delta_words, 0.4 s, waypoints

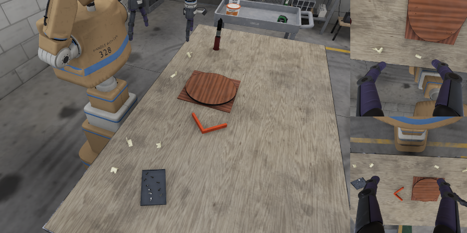R -155 436 960, 0 100 0, 36 0 93, 126, tips 0 -74 146, 0 74 147. L 85 564 1201, 2 100 3, -22 4 -97, 104, tips 0 61 146, 0 -60 147. Base. Camera 824, 1 71 70, 100 -1 0

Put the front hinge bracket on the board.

R right 0 tipaway 0 L left 30 down 76 near 14 tipaway 2 ccw 23 tipright 5 close 26t500490500i500518500 B500500500
